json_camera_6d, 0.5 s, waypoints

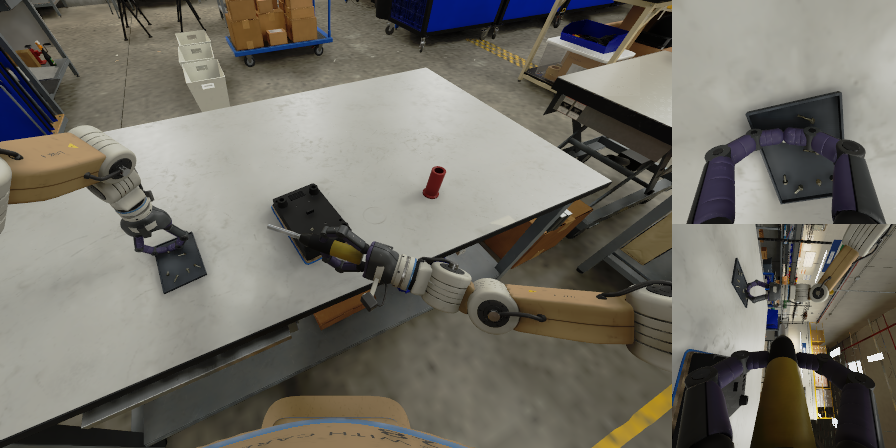R -32 35 517, -93 -30 23, 2 -63 -77, 23, tips 0 -21 129, 0 18 130. L -419 69 690, -1 64 77, 94 -26 23, 0, tips 0 7 129, 0 -8 129. Base. Head 0 50. Camera 576, 0 -64 -77
{"right": {"position": [-0.032, 0.035, 0.517], "rotation": [-0.377, 0.713, -0.591, 0.018, -0.633, -0.774], "gripper": 0.023, "thumb": [0.000, -0.021, 0.129], "index": [0.000, 0.018, 0.130]}, "left": {"position": [-0.419, 0.069, 0.690], "rotation": [-0.347, -0.721, 0.599, 0.938, -0.263, 0.227], "gripper": 0.000, "thumb": [0.000, 0.007, 0.129], "index": [0.000, -0.008, 0.129]}, "base": [0.000, 0.000, 0.000], "head": [0.001, 0.873]}

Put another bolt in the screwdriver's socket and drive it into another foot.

{"right": {"position": [-0.032, 0.035, 0.516], "rotation": [-0.377, 0.713, -0.591, 0.017, -0.632, -0.774], "gripper": 0.008, "thumb": [0.000, -0.003, 0.117], "index": [0.000, -0.010, 0.111]}, "left": {"position": [-0.413, 0.068, 0.692], "rotation": [-0.347, -0.721, 0.600, 0.938, -0.264, 0.224], "gripper": 0.000, "thumb": [0.000, 0.009, 0.129], "index": [0.000, -0.009, 0.129]}, "base": [0.000, 0.000, 0.000], "head": [0.001, 0.873]}
